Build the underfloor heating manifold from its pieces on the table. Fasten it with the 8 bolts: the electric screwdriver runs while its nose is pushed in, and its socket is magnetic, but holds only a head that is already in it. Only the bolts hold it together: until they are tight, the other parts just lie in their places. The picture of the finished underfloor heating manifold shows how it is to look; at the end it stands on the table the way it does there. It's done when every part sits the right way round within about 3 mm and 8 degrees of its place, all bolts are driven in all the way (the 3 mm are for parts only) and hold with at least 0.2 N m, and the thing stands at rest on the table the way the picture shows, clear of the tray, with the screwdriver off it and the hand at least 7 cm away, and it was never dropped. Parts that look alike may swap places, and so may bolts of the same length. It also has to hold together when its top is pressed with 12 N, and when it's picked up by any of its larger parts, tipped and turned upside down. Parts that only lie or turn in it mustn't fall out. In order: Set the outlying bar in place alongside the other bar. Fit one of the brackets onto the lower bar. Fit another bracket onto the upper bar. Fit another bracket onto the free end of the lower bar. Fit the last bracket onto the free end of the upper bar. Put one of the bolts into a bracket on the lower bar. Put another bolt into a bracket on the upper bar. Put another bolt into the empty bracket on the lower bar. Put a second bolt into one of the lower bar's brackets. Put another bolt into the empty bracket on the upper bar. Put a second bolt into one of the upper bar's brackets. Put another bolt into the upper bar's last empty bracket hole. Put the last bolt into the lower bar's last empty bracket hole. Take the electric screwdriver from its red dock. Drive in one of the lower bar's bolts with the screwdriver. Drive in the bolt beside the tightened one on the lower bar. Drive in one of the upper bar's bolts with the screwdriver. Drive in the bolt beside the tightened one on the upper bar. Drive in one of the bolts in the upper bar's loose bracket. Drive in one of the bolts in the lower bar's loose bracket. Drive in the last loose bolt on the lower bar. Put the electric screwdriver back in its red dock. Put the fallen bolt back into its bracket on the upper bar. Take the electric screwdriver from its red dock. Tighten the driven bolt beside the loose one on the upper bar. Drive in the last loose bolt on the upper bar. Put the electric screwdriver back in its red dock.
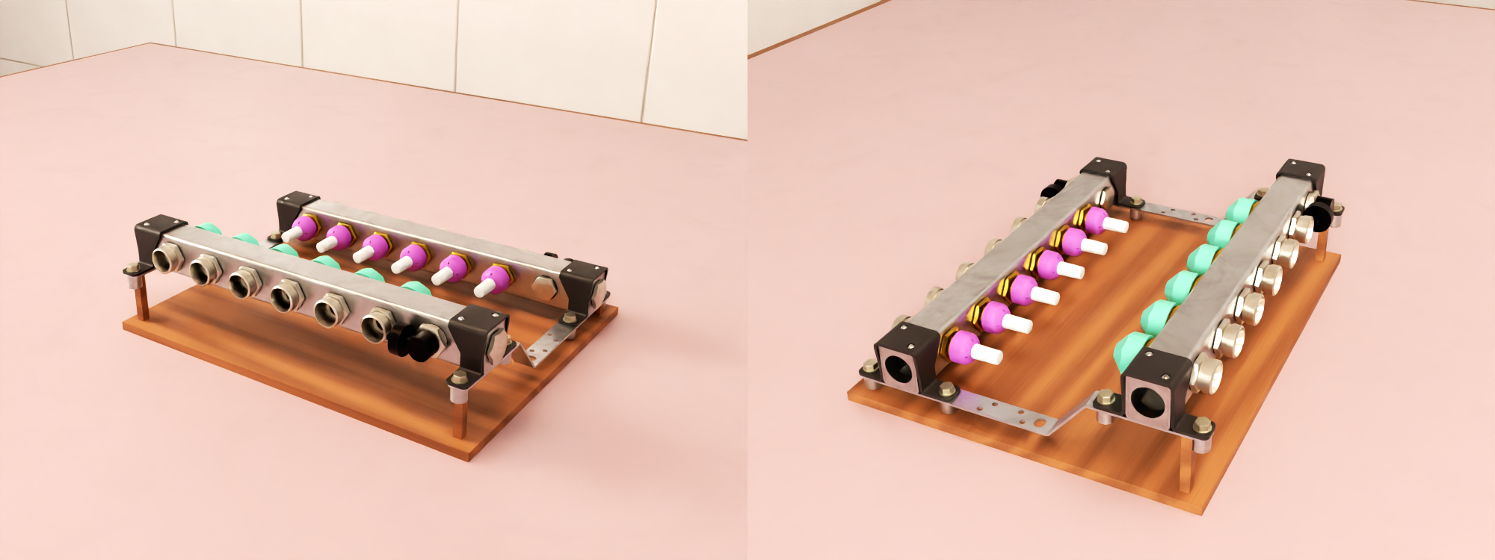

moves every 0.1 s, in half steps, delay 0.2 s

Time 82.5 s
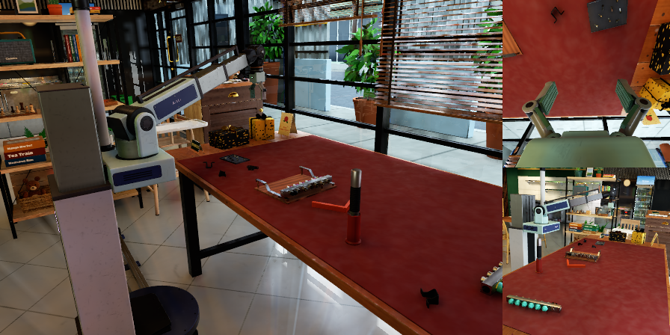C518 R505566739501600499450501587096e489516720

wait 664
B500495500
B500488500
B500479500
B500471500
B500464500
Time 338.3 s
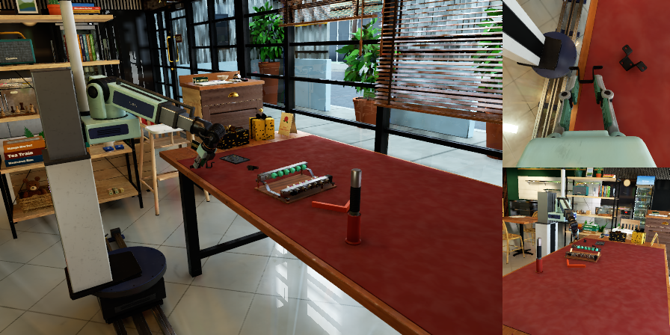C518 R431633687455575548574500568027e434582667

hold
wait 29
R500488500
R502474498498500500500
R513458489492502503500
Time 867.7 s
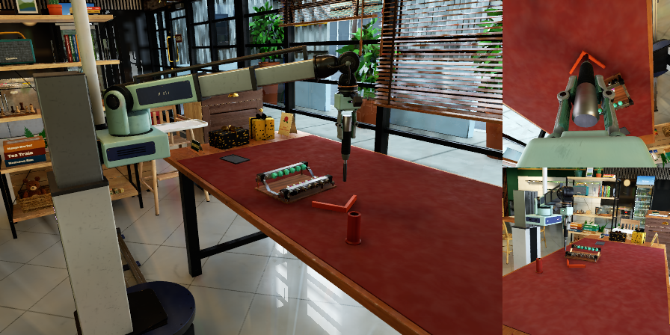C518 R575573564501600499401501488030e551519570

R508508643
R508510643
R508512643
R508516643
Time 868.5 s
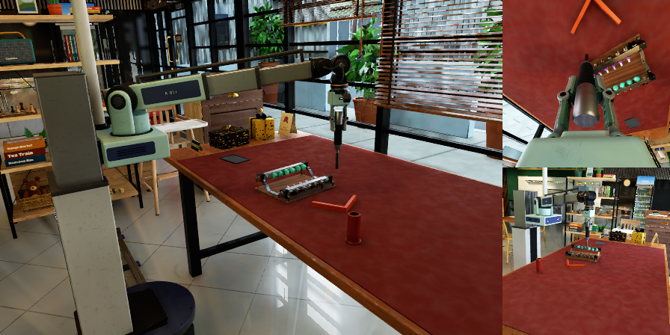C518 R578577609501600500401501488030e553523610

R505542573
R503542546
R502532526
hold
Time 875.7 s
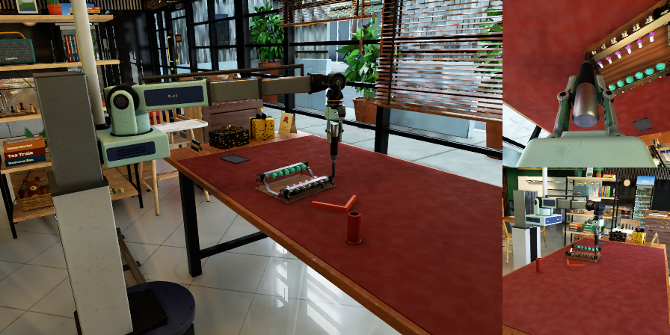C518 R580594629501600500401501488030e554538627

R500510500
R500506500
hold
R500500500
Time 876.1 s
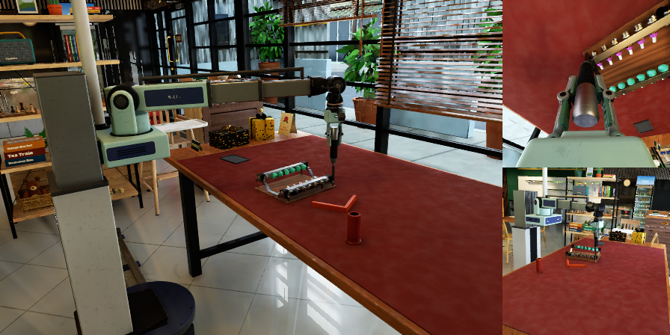C518 R579597629501600500401501488030e554540627

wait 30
R500500500
R500508500
R500514500
R500514500
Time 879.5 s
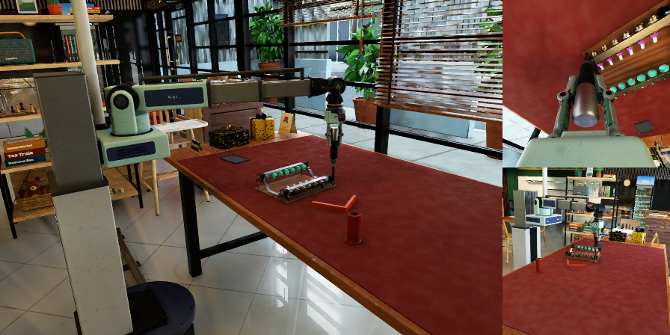C518 R580598629501600500401501488030e554541627

hold
hold
hold
hold
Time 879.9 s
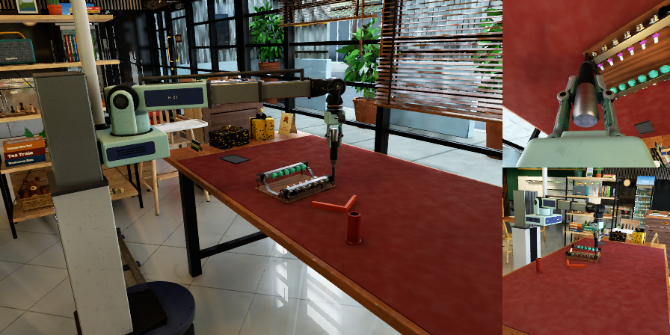C518 R579599630501600500401501488030e554542627

hold
hold
hold
hold
hold
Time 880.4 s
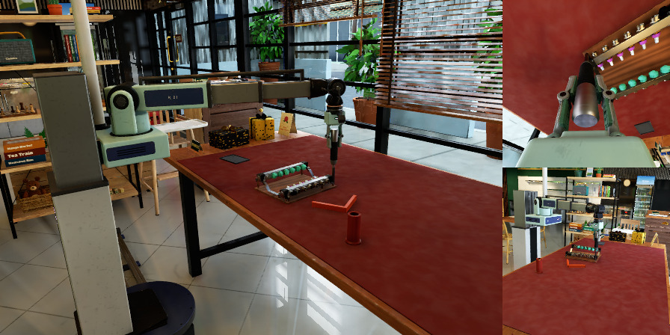C518 R580599629501600500401501488030e554542627

R500506500
R500508500
R500510500
R500512500
R500512500
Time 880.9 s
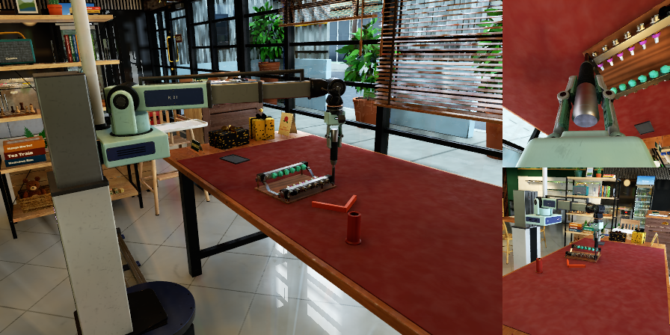C518 R580599629501600500401501488030e554542627

R500512500
R500512500
hold
hold
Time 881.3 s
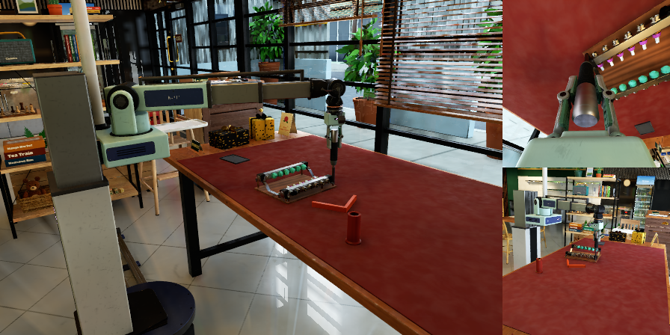C518 R579600630502600500401502488030e554543627

R500512500
hold
hold
hold
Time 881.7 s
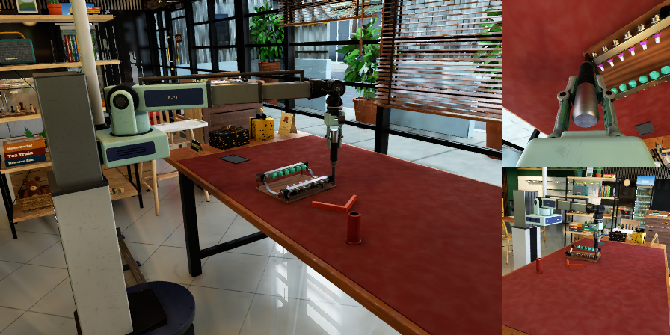C518 R579600629502600500401502488030e554543627

R500512500
hold
hold
R500512500
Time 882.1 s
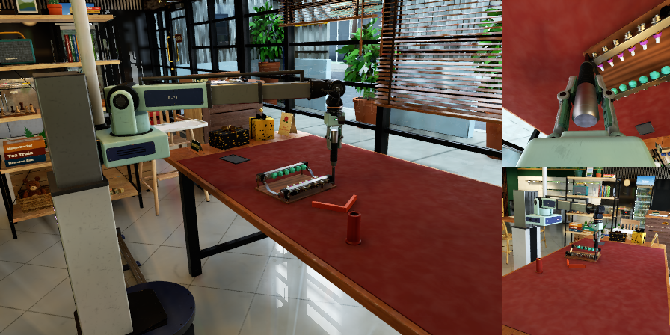C518 R579600629502600500401502488030e554543627

hold
hold
R500512500
hold
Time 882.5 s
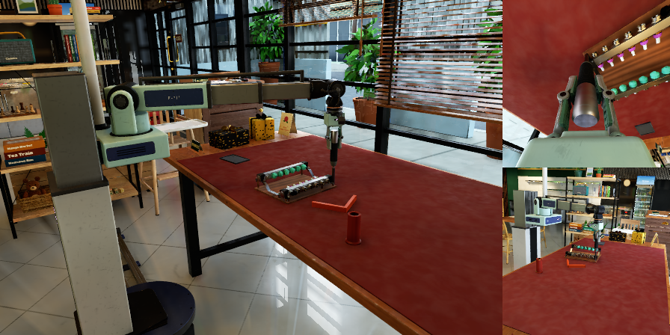C518 R579600629502600500401502488030e554544627

hold
hold
R500512500
hold
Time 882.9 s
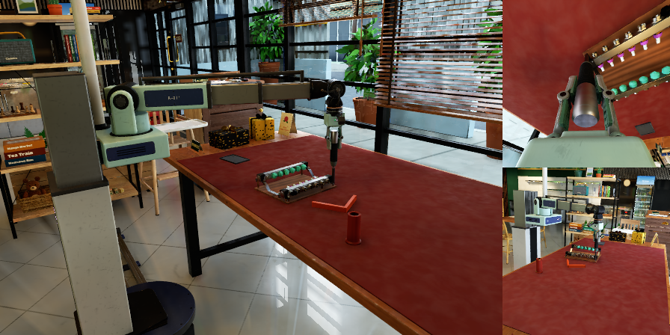C518 R579601629502600500401502488030e554544627

R500512500
hold
hold
hold
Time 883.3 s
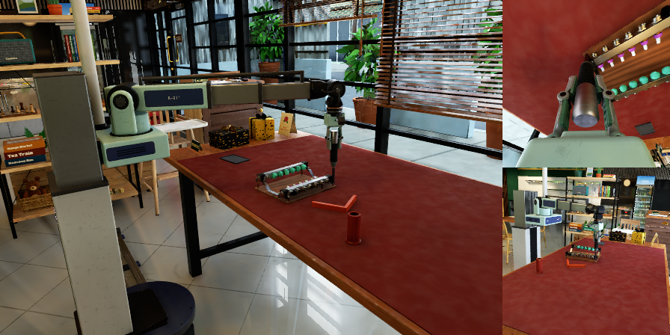C518 R579601629502600500401502488030e554544627

hold
hold
hold
hold
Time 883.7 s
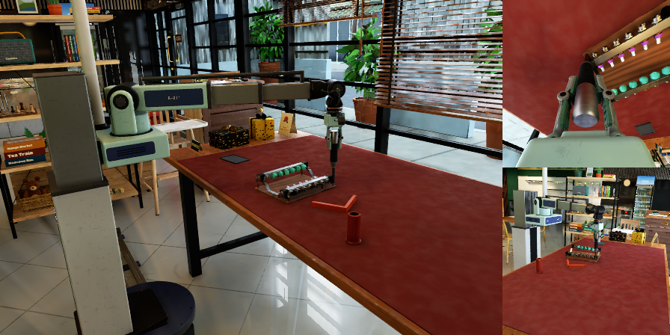C518 R579601629502600500401502487030e554544627

hold
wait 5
R500506500
R500494500
R500476500
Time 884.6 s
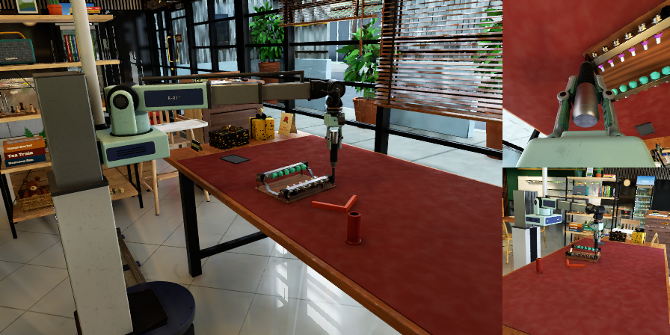C518 R579601629502600500401502487030e554544627

R500454500
R496438504
R487428513500506500500
R478436527500510500500
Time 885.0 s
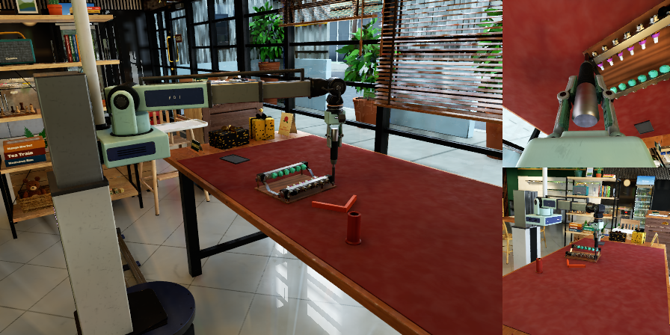C518 R580597630501600500401501488030e554542627

R469452544500516500500
R462468551500518500500
R465488548500516500500
R474504534
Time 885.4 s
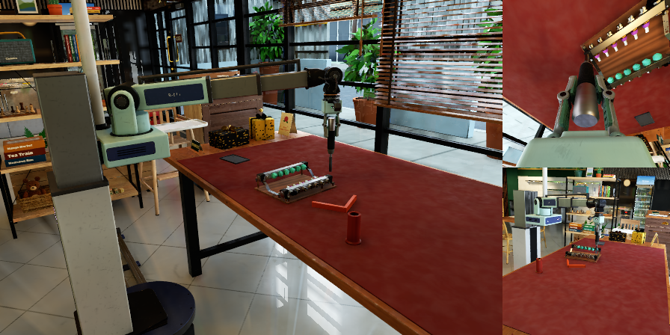C518 R575587635502600500400502495030e550532632

R484506521500506502500
hold
hold
hold
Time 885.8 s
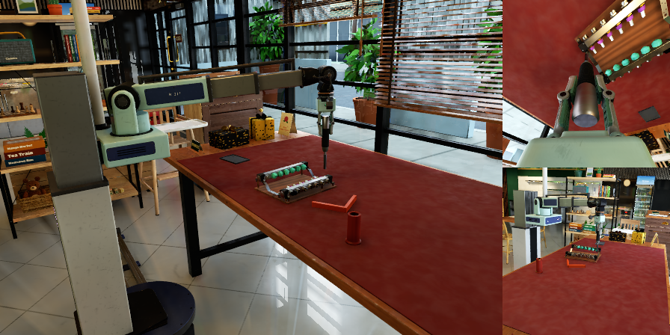C518 R572588639501600500400501499030e547532636

R500500500
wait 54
R500504506498504500500
R501512512496510500500
R503518518492516499500
